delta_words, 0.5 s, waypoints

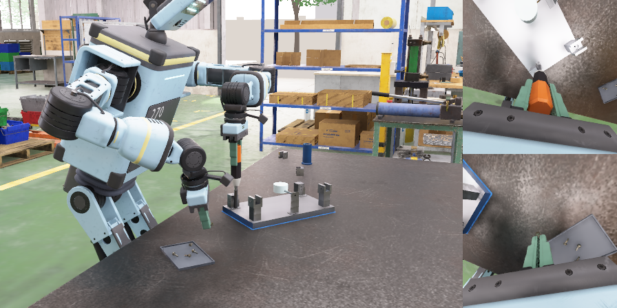R -67 488 1299, 18 95 24, 1 25 -97, 3. L 14 381 1566, 1 100 0, -32 0 -95, 30. Base. Camera 558, 0 22 97, 100 0 0

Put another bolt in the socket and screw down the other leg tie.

R right 42 up 23 away 66 tipaway 2 ccw 33 tipright 19 close 3 L right 18 up 60 near 16 tipnear 8 cw 2 tipleft 6 close 30 B500500500
